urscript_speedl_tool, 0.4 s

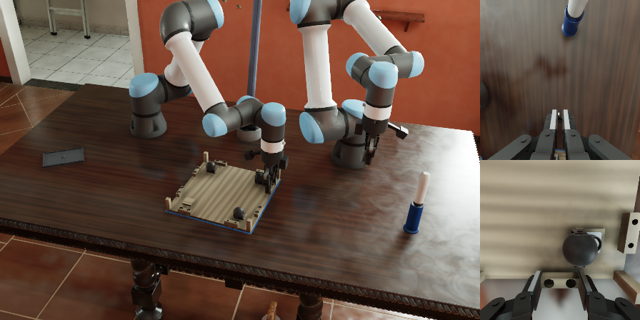R 111 1035 1383, 0 100 0, 36 0 93, 46. L 396 845 1268, 0 100 1, -25 1 -97, 6. Camera 1075, 0 56 83, 100 -1 0

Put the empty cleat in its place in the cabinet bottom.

speedl(in_tool([0.000, -0.001, 0.021, 0.00, 0.00, 0.00]), a=5) # right
rq_move(154) # right
speedl(in_tool([0.000, 0.000, 0.000, 0.00, 0.00, 0.00]), a=5) # left
rq_move(255) # left
